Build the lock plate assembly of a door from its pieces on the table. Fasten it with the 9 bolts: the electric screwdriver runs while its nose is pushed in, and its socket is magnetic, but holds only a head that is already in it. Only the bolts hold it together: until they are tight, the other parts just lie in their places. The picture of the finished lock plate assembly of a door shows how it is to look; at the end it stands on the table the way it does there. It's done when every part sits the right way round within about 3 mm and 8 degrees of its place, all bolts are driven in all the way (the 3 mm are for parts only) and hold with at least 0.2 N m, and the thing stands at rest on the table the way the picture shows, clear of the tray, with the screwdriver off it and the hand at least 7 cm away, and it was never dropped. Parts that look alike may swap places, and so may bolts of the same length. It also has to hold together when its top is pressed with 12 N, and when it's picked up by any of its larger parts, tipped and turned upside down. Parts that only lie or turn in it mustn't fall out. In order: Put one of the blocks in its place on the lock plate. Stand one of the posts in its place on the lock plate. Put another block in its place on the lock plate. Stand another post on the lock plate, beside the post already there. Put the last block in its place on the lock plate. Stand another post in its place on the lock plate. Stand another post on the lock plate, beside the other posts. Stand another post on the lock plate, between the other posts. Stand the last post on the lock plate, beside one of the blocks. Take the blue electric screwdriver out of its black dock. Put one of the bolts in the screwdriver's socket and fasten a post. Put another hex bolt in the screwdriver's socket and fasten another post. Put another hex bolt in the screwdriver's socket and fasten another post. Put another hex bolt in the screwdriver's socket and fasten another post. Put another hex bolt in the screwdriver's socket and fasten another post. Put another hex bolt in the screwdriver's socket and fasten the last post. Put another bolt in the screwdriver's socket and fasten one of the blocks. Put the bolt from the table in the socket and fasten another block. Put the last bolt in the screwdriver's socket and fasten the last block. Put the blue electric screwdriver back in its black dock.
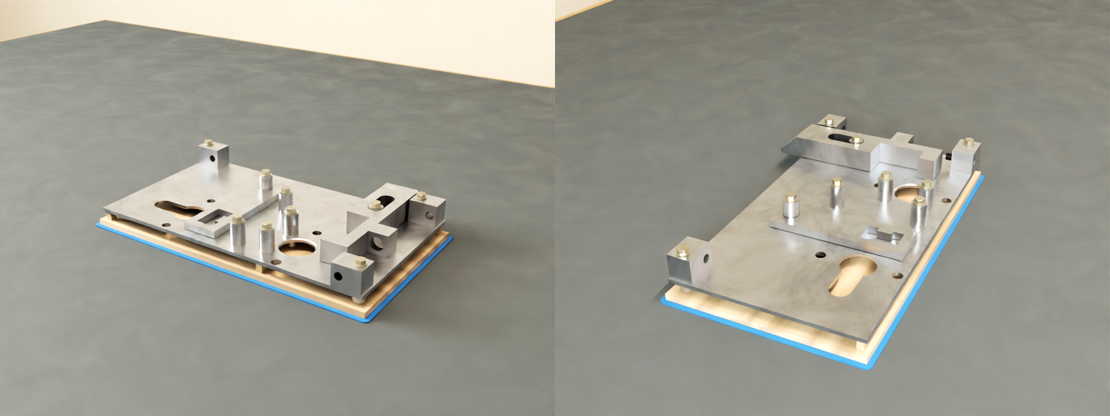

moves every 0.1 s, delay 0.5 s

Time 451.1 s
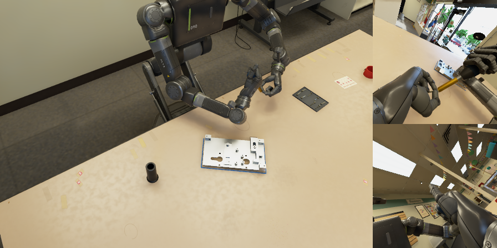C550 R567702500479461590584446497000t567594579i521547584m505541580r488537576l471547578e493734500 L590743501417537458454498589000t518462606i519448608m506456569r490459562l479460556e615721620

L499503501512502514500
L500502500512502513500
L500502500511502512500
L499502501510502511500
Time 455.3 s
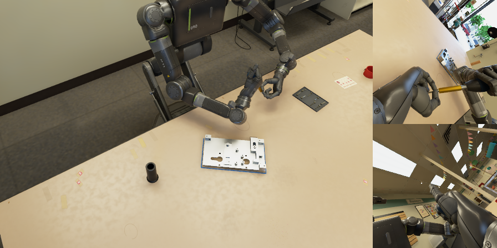C550 R567702500479462590584446497000t567594579i521547584m505541580r488537576l471547578e494734500 L590743501406516469465459584000t518462606i519448608m506456569r490459562l479460556e619720614

L497499500501500499500
Rr500500495 L497499500502501497500
L498498500502501494500t500499500
L499498500502501492500
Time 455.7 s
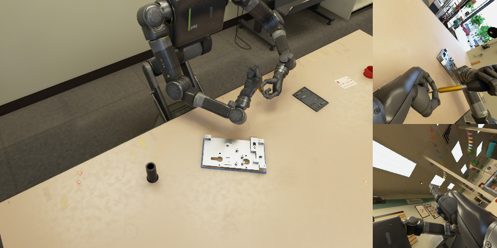C550 R567702500479462590584446497000t567594579i521547584m505541580r488537576l471547578e493734500 L589743501406516469465459584000t518462606i519448608m506456569r490459562l479460556e619720614

L500497500503501492500e510488497
L500496500503501492500
L500496500502501493500
L499496500501501495500
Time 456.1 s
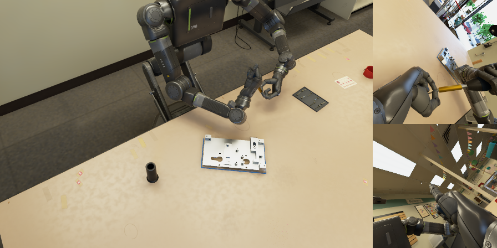C550 R567702500479462590584446497000t567594579i521547584m505541580r488537576l471547577e493734500 L589744501407519470464458584000t518462606i519448608m506456569r490459562l479460556e619719614

L499497499502502497500
L498498499504505500500
L498498499505509503500
Rl500499498 L498498499505511504500
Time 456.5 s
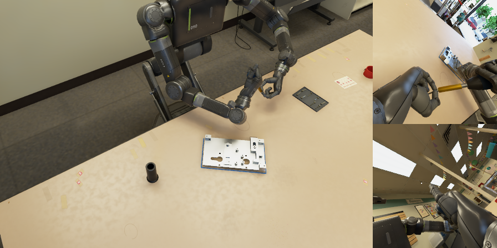C550 R567702500479462590584446497000t567594579i521547584m505541580r488537576l471547577e493734500 L589743501409532472461459582000t517462606i519448608m506456569r490459562l479460556e623714613

Rr500500495 L498499499506512504500
L498499499506512504500
Ri500499495 L499499499506511504500
L499499500506511504500
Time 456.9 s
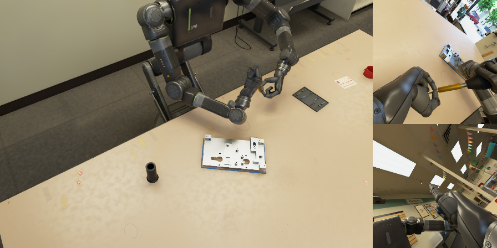C550 R567702500479462590584446497000t567594579i521547584m505541580r488537576l471547577e493734500 L590743501409534478464457583000t517462606i519448608m506456569r490459562l479460556e624714611

Rm500500494 L499499500506511504500t501498499
L498499500506511504500
L498499500506511504500
L498499500506511504500
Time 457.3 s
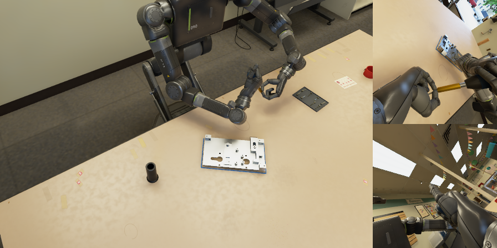C550 R567702500479462590584446497000t567594579i521546584m505541580r488537576l471547577e494734500 L589743501404528499483447583000t517462607i519448608m506456569r490459562l479460556e625715601

L499499499506511504500
L499499499506512504500
L498499500506511503500
L498499500
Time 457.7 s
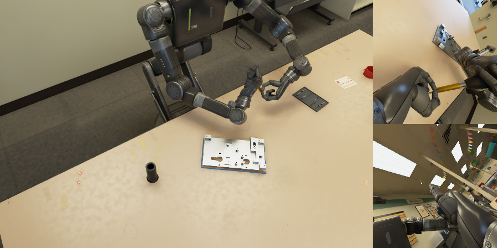C550 R567702500479461590584446497000t567594579i521546583m505541580r488537576l471547577e494734500 L589743501404521517500439579000t517462606i519448608m506456569r490459562l479460556e624715591

L499499500501502500500
L499499501
hold
hold
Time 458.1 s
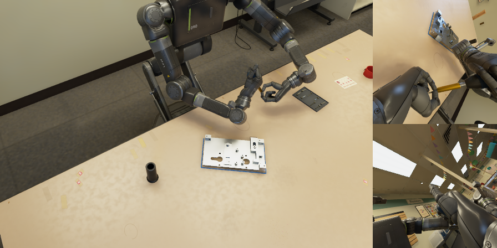C550 R567702500479461590584446497000t567594579i521546583m505541580r488537576l471547577e494734500 L589743501406514532515434573000t517462606i519448608m506456569r490459562l479460556e623715583

hold
hold
hold
hold
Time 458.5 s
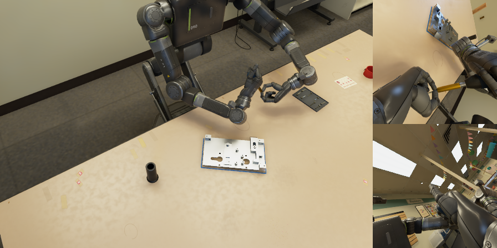C550 R567702500479461590584446497000t567594579i521546583m505541580r488537576l471547577e494734500 L589743502407513535518432571000t517462606i519448608m506456569r490459562l479460556e623714579

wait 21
L500500501
L500501501
L501502501
L501503502
L501503502
Rr500500495 L500502502
hold
hold
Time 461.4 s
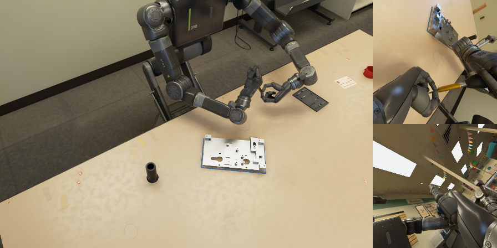C550 R567702500479461590584446497000t567594579i521546583m505541580r488537576l471547577e494734500 L590743502407513535518432571000t518462606i519448608m506456569r490459562l479460556e623714579

hold
hold
hold
hold
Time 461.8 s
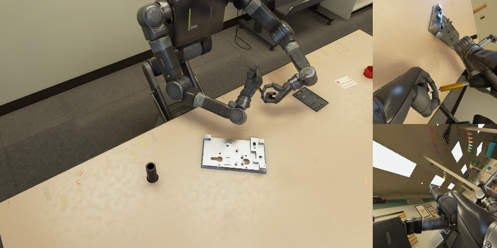C550 R567702500479461590584446497000t567594579i521546583m505540580r488537576l471547577e494734500 L590744502407513535518432571000t518462606i519448608m506456569r490459562l479460556e622715580

hold
hold
L499499500
hold
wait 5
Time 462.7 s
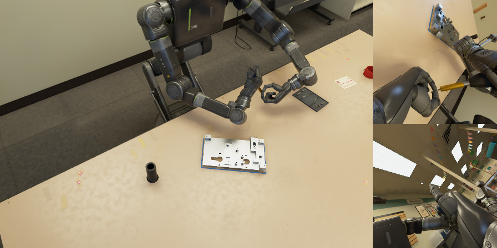C550 R567702500479461590584446497000t567594579i521546583m505540580r488536576l471547577e494734500 L590744502407513535518432571000t518462606i519448608m506456569r490459562l479460556e622714579

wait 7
L500500501
L501501501
L500502501
L499500501
hold
hold
hold
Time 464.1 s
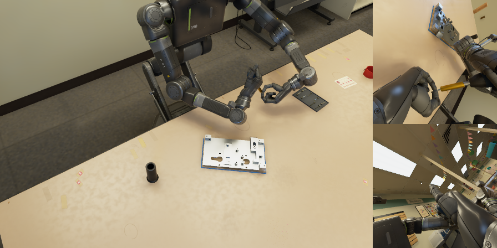C550 R567702500479461590584446497000t567594579i521546583m505540580r488536576l471547577e494734500 L591745502407513535518432571000t518462606i519448608m506456569r490459562l479460556e622715579

hold
hold
hold
hold
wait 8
